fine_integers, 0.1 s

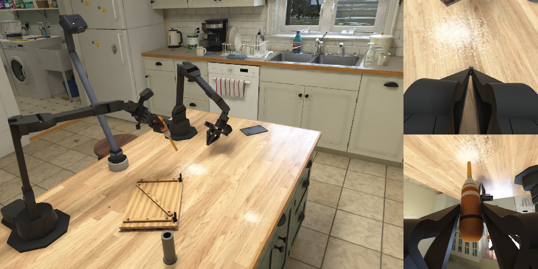R 282 35 281, 38 69 -61, -90 44 -6, 31. L 359 308 73, -22 -59 -77, -96 28 6, 2. Camera 1051 -849 784, -48 76 -44, 86 51 -5
28203,3505,28109,-12425,19173,5299,3094,35889,30848,7267,15362,-19966,4793,234

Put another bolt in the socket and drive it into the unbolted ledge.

28051,5503,27840,-12735,18660,5653,2657,35023,26350,7599,15047,-19020,4697,102
